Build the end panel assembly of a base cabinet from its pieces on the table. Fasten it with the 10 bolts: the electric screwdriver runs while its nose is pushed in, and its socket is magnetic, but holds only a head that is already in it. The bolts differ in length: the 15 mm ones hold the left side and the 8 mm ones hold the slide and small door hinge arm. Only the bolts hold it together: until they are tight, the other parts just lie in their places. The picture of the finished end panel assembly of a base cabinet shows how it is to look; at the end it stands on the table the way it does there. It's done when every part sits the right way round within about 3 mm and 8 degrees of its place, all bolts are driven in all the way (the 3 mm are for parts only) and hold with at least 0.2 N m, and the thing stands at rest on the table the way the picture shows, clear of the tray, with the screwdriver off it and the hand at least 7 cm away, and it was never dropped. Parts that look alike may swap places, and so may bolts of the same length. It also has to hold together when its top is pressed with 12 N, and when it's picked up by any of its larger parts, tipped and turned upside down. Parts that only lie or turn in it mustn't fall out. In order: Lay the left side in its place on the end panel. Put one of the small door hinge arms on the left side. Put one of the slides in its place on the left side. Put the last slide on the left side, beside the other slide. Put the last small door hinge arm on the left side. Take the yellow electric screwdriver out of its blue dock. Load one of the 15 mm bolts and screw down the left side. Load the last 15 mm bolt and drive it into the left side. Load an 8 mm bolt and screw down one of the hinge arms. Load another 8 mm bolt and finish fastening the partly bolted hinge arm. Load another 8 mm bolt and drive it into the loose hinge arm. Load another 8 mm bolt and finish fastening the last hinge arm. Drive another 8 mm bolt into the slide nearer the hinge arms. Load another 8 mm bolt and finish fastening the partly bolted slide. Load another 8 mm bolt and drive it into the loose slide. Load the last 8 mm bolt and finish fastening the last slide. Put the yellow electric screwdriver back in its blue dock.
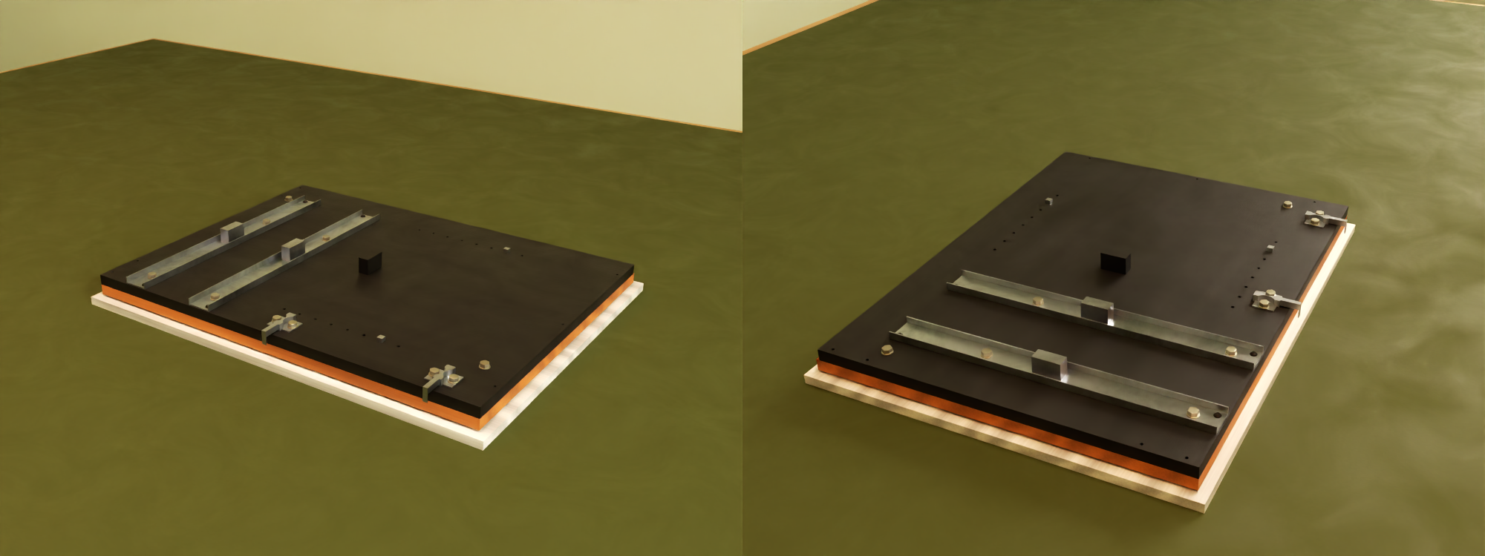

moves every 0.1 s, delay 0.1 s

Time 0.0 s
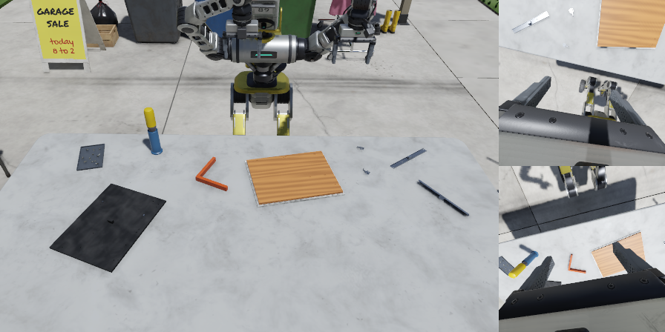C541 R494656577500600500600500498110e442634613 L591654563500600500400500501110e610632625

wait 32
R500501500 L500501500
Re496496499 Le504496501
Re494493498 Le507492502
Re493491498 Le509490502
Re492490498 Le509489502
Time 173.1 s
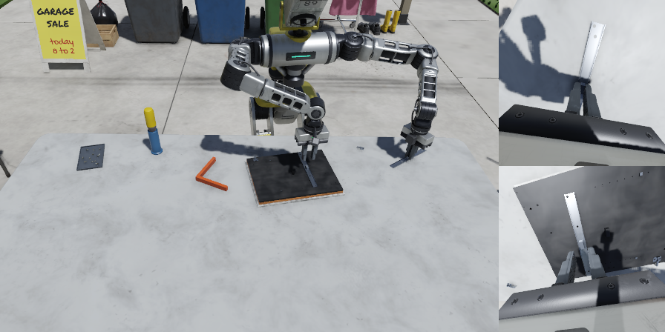C541 R556727515499600500402499481024e490647527 L662744538500600500555500416007e677669605

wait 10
L500500500
L500498500
L500491500
L499482499
L499474500
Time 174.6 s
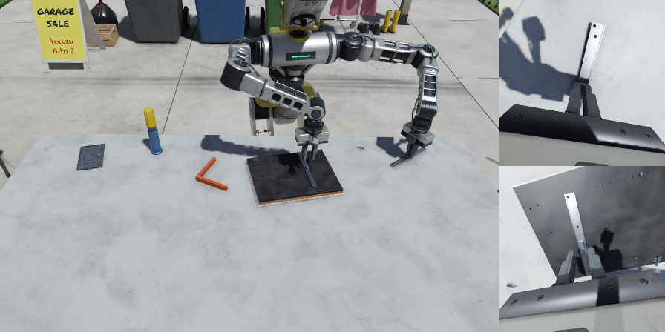C541 R556727515499600500402499481024e490648527 L662741537500600500555500416007e678668606

L500471500
L500478500
L500488500
hold
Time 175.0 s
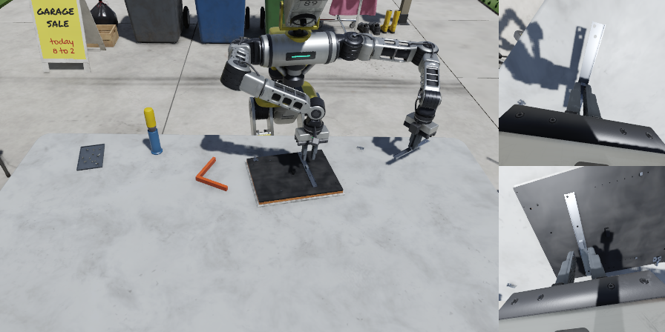C541 R556727515499600500402499481024e490647527 L662731537500600500555500416007e678666607

hold
L499500500
hold
L500500500
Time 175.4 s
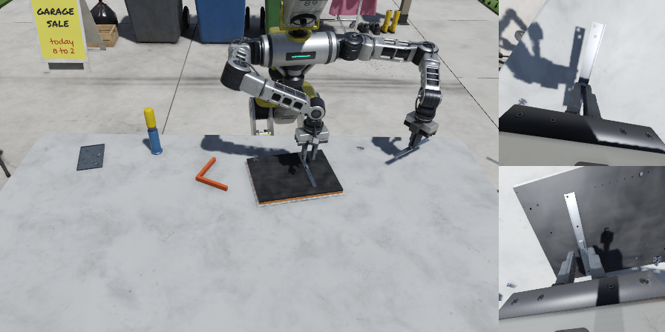C541 R556727515499600500402499481024e490647527 L662730538500600500555500416007e678666608

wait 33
R498499500 L498499500
R496496500 L495498499500498500500
R487488500 L485496496500494500500
R472475502 L470492492500488500500
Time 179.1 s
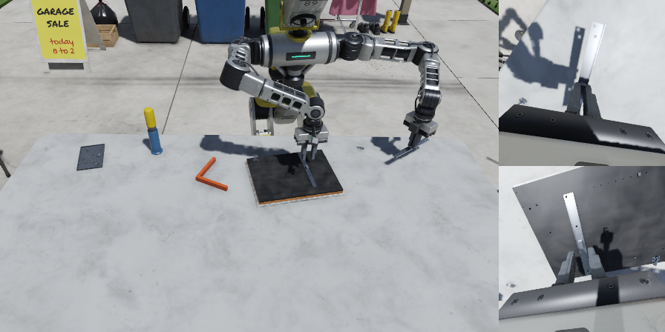C541 R555726515499600500402499481024e487646527 L660730537500600500557500418007e678666606

R462466502 L457489489500483500500
R459464501 L450488488500480500500e494502470
R458465501e458483519 L449490489500479500500
R457467502 L450491490500480500500e489503467
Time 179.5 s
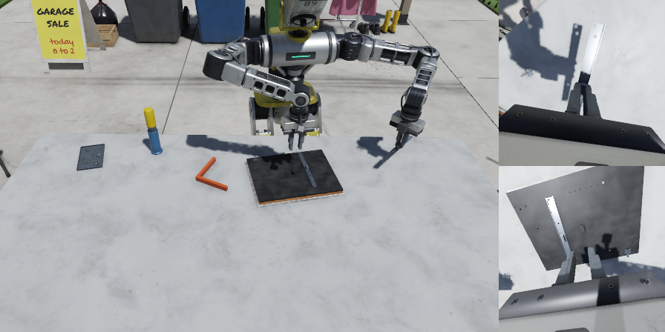C541 R538711516499600499402499481024e468638534 L641725532500600500576500435007e675667594

R457469501 L450494492500480500500
R456471500 L446497492500478500500
R455472499 L445497490500478500500
R456474499 L447500491500479501500
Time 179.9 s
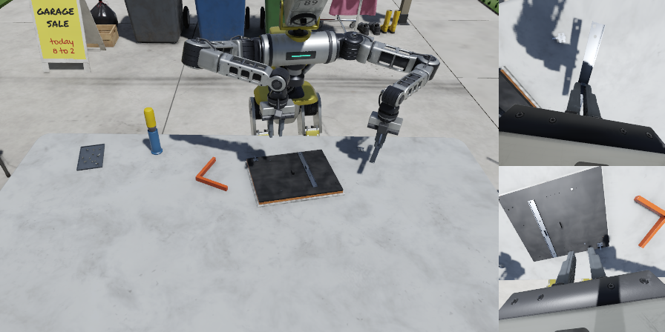C541 R522699516500600499402499481024e455635542 L621723529500600500591500459007e670669582

R458475500 L449504491500479501500
R458476501 L448507489500479500500e468506463
R458479502 L447507487499479500500
R459483502e479505525 L448506488499479500500
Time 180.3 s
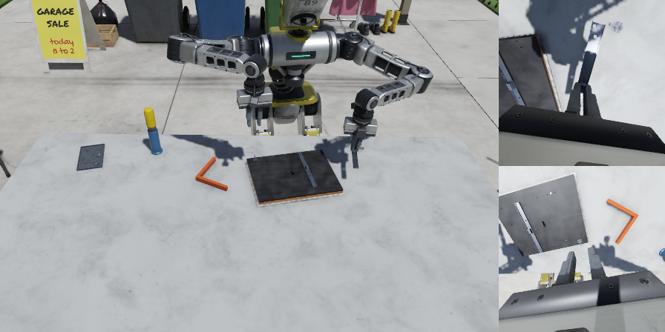C541 R500687516500600500402500481024e438638556 L595725524500600501600500493007e653673560

R467487501 L451509490500482501500
R481493500 L455513490500487501500
R493498498 L465516492500492500500
L482517496499496500500
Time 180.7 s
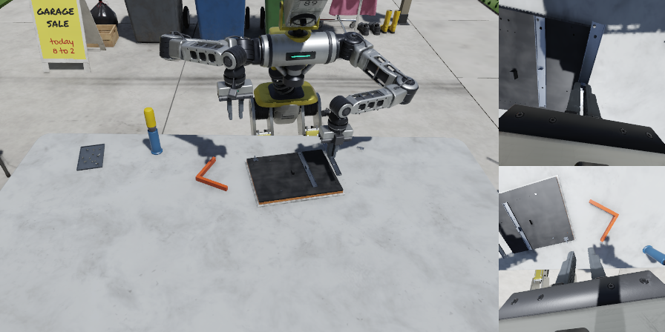C541 R489682516500600500402500481024e434639561 L576729519499600501599500516007e640676552

R500500500 L494514499
L499509500
L499504500
hold
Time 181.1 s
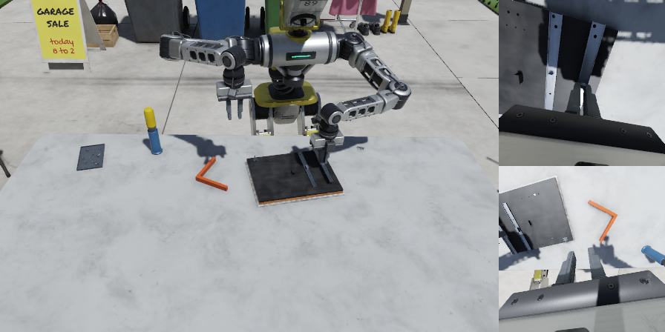C541 R488682516499600500402499481024e434639561 L571735518500600500598500519007e636680550

hold
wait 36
L501501500
L501502500
L501504500
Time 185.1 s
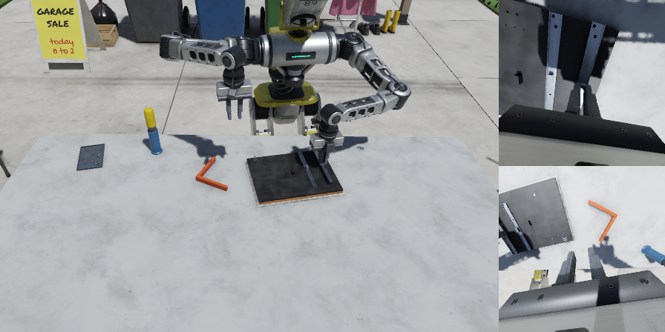C541 R488682516499600500402499481024e434639561 L571735518499600500598501519007e636680550

L501505500
L500506500
L500506500
L500504500
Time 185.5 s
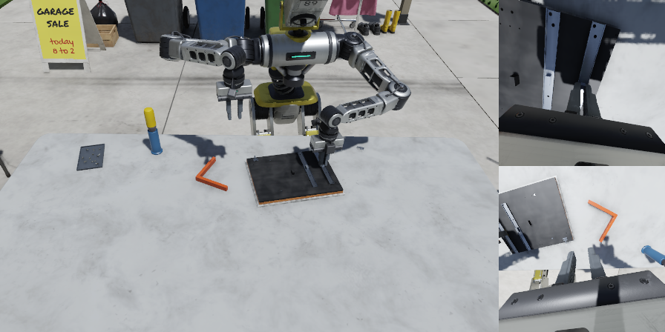C541 R488682516499600500402499481024e434639561 L571737518499600500598501519007e636681551

L501503499
hold
hold
L501503500
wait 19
L501502499
L502501499
L502500500
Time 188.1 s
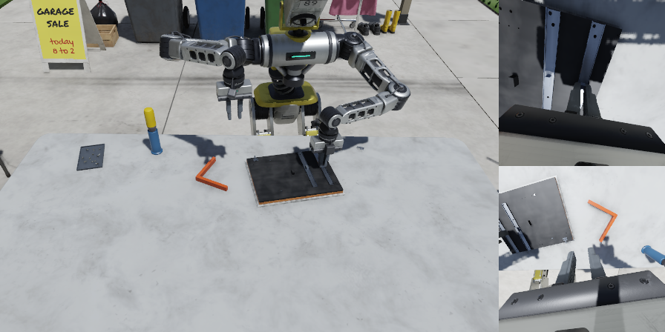C541 R488682516499600500402499481024e434639561 L571738518499600500598501519007e636681551

L502500500501500499515
L501500500500500499507
L500499500500500500500
hold
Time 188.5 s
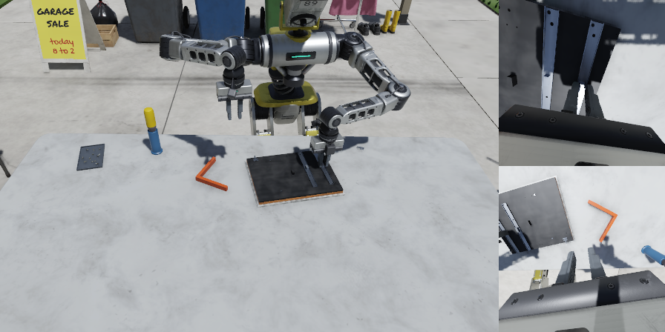C541 R488682516499600500402499481024e434639561 L572737518500600500598500520014e636681551

hold
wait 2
L500498500
L500492500500500500510
L500481500
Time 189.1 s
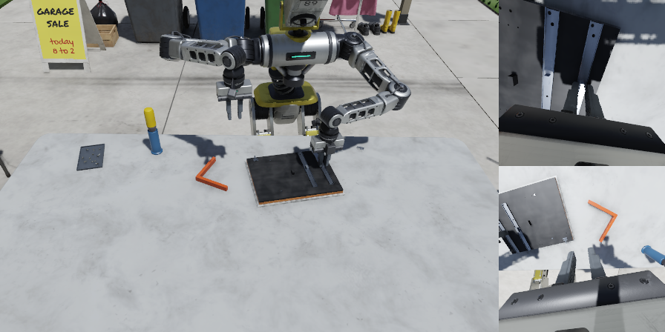C541 R488682516499600500402499481024e434639561 L572736518500600500598500520018e636680550

L501476500
L500480500
L499487500
hold
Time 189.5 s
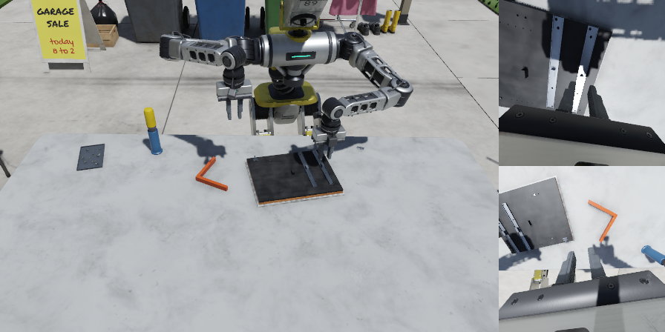C541 R488682516499600500402499481024e434639561 L572728518499600500598500520024e637677550

L500499500
hold
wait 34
L500500500500500500494
L500502500
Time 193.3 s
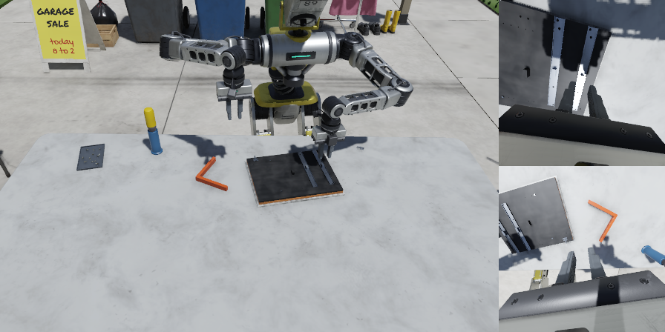C541 R488682516499600500402499481024e434639561 L572727518500600500598500520024e636676550

L499506499
L499514499
L500521500
L500520501499499500500
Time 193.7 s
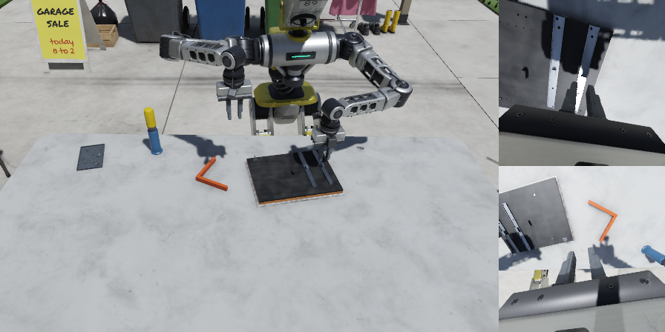C541 R488682516499600500402499481024e434639561 L572730518500600500598500520018e636677550

L500515501
L499509501500500500500
L500505501
hold
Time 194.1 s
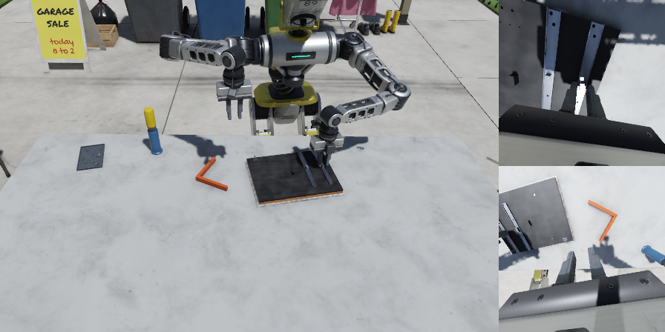C541 R488682516499600500402499481024e434639561 L571737518500600500598500520018e636681551

L501501500
L500500500500500500482
L500500500
hold
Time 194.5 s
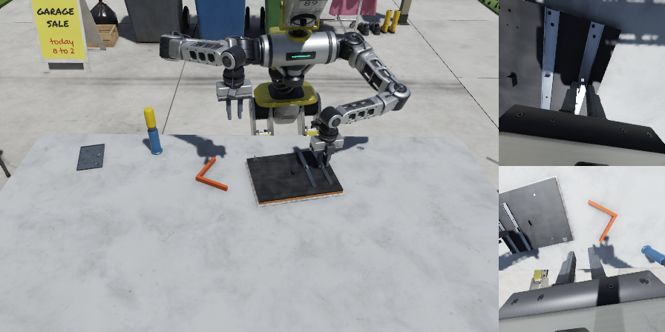C541 R488682516499600500402499481024e434639561 L572738518500600500598500520014e636681551

hold
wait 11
L500499500
L500497500
L500494500
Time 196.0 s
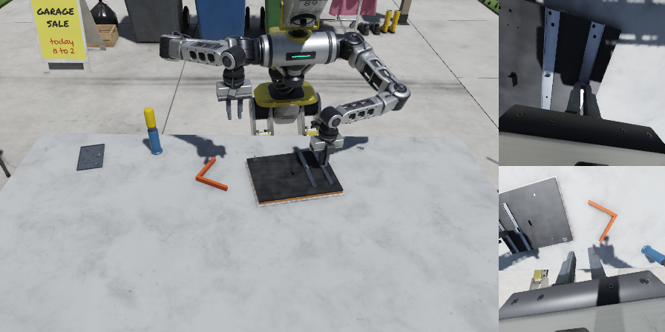C541 R488682516499600500402499481024e434639561 L572737518500600500598500520007e636681551

L500492500
L500494500
L500497500
hold
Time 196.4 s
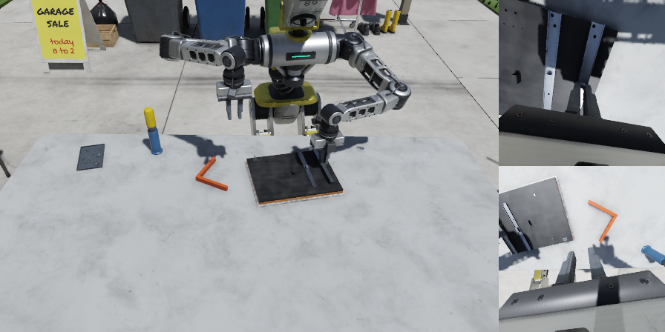C541 R488682516499600500402499481024e434639561 L572735518500600500598500520007e636680550

hold
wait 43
L499501500
L499503500
L498506500500501500500
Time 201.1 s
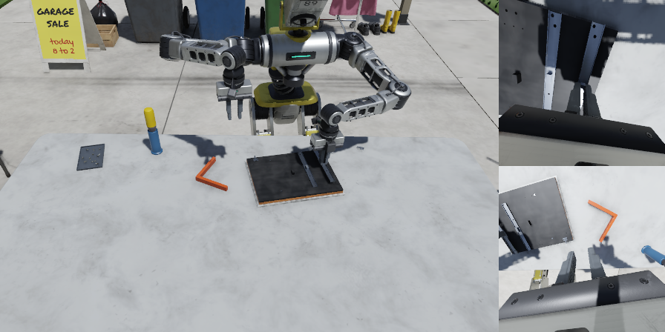C541 R488682516499600500402499481024e434639561 L571735518500600500598500520007e636680550

L498507499
L499506499
L500504499
L500503500
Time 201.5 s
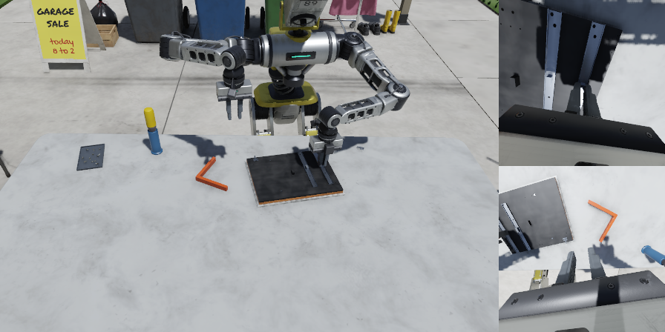C541 R488682516499600500402499481024e434639561 L571737518500600501598500519007e635681550

L500503500
hold
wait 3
L500502500
hold
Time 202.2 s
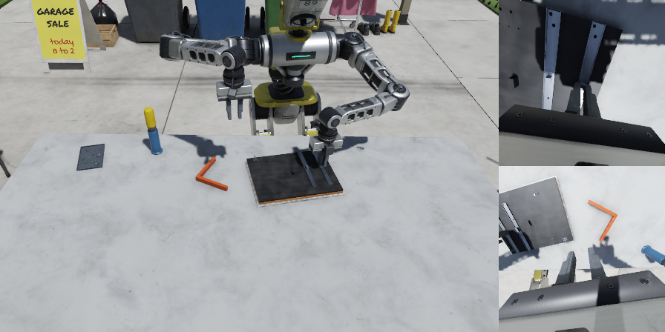C541 R488682516499600500402499481024e434639561 L571738518500600500598500519007e635681550

hold
L500501500500500500500
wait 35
L500500500
L499500500500500500514
L499500500500500500507
L500500500
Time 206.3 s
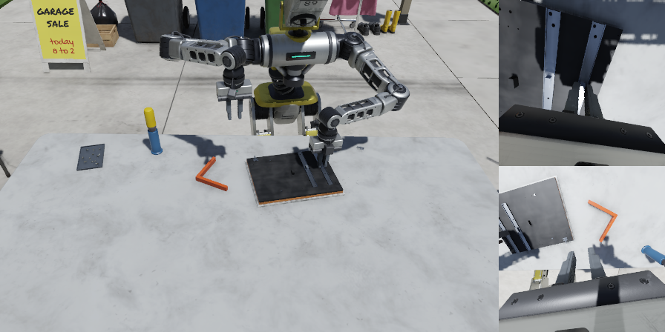C541 R488682516499600500402499481024e434639561 L571738518500600500598500519021e635681550

hold
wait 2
L500499500
L500497500
L500492500500500500510
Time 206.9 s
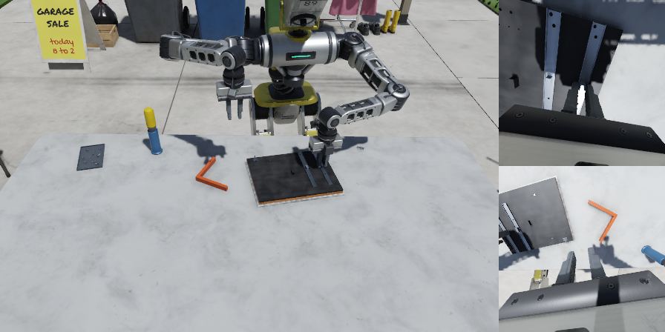C541 R488682516499600500402499481024e434639561 L571738518500600500598500519014e635681550

L500482500
L499476500
L499480500
L499487500
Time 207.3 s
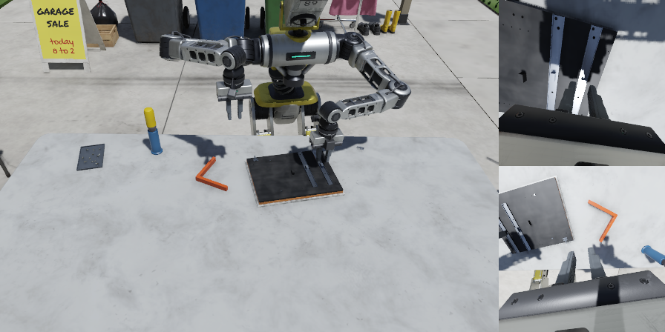C541 R488682516499600500402499481024e434639561 L571731518500600500598500519024e635678550

L500494500
hold
hold
hold
hold
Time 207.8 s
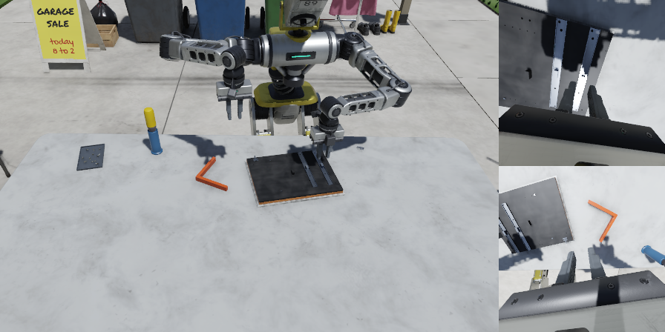C541 R488682516499600500402499481024e434639561 L570728518500600500598500519024e635676549

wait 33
L502499502500498500500
L505498505500496501489
L513498512500488502500
L522497521501478503500
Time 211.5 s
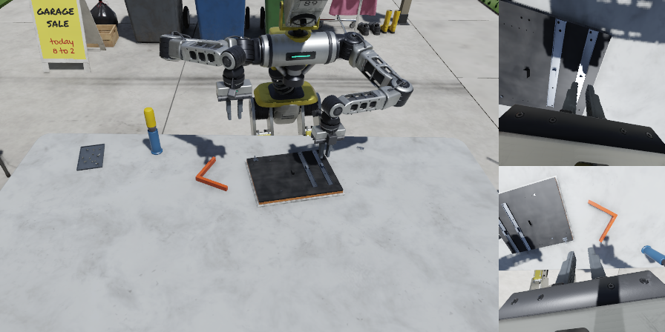C541 R488682516499600500402499481024e434639561 L573727521499600500596501528013e639677551

L531497527502471504500
L537497530503467504500
L539499531503465504500
L538503532504465504500e541498543
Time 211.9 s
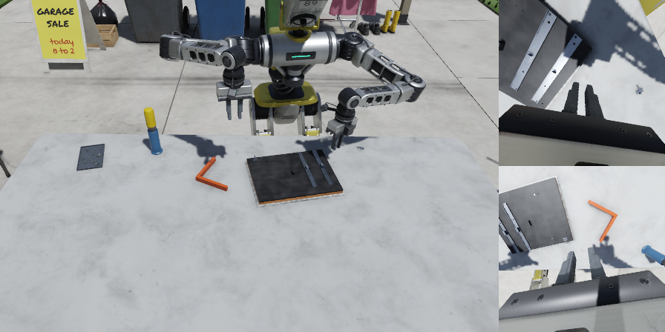C541 R488682516499600500402499481024e434639561 L586726532493600501576505565013e652678561

L537508533505465504500
L537511533505465504500
L535512531505469504500
L531512527505474503500
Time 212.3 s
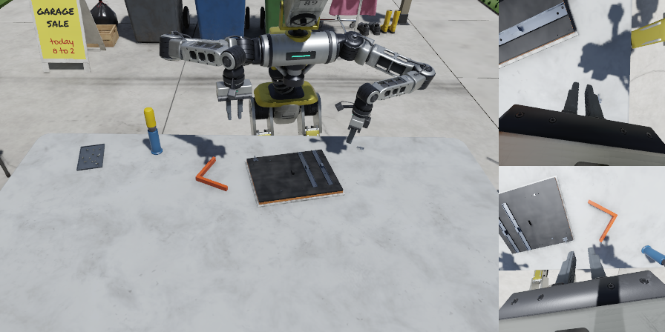C541 R488682516499600500402499481024e434639561 L604730548485599501527503596013e672676588

L522510519504483502500
L513506511502492501500
L506503505
hold
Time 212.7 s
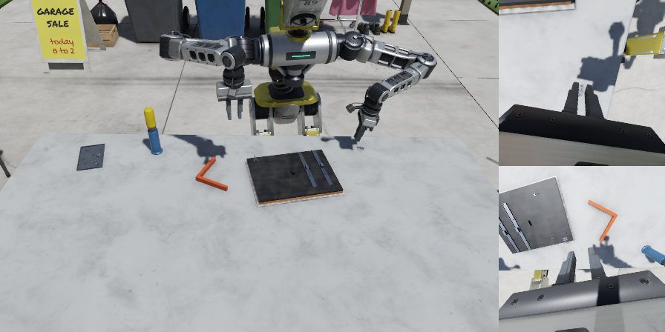C541 R488682516499600500402499481024e434639561 L611733554482598502511500599013e675674598

hold
hold
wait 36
L501503500
L502507500500501500500
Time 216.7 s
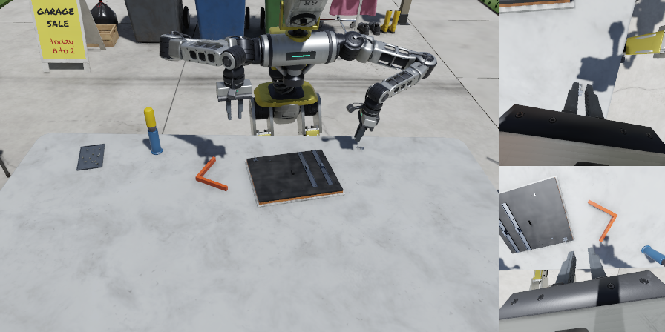C541 R488682516499600500402499481024e434639561 L611733554483598502511500599013e676674599

L505513500500502500500
L508519500500503500500
L506520500500503500500
L502516500
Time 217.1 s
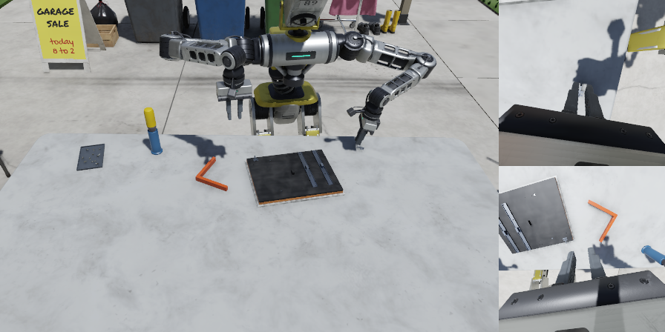C541 R488682516499600500402499481024e434639561 L613739554483598503514500599013e676675600

L500511500
L500506500
L500503500
hold
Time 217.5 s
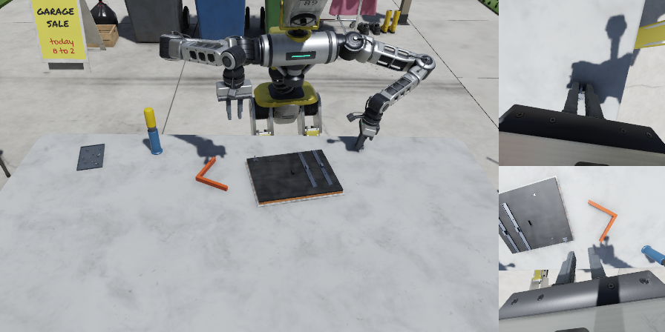C541 R488682516499600500402499481024e434639561 L613744554483598503516500599013e675676600

hold
L500500499500500500487
hold
hold
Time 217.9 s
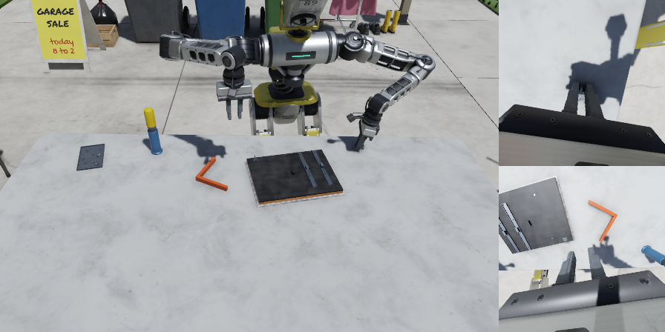C541 R488682516499600500402499481024e434639561 L613744554483598503515500599005e675677600

hold
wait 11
L500499501
L500497501
L500491500
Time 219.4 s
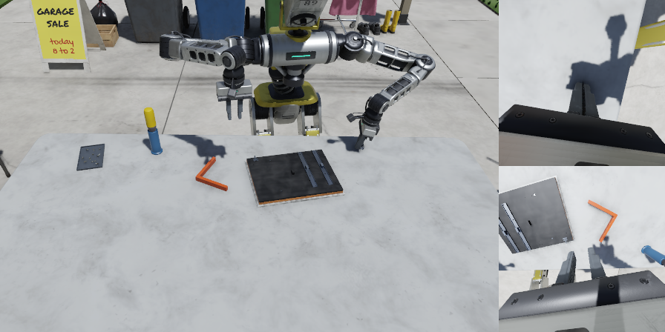C541 R488682516499600500402499481024e434639561 L613744554483598503515500599003e675676600

L500483500
L500476501
L500472501
L500478500
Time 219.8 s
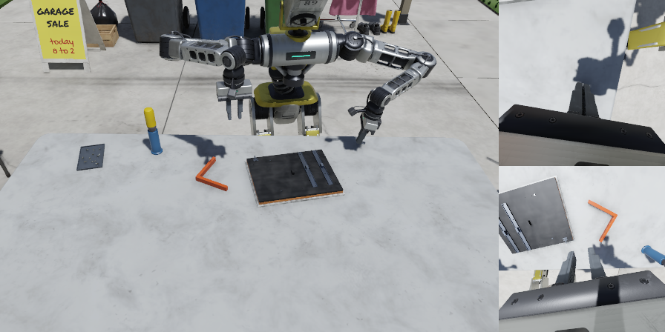C541 R488682516499600500402499481024e434639561 L613735554483598503515500599003e676674601

L501487500
L500495500
L500498500
hold
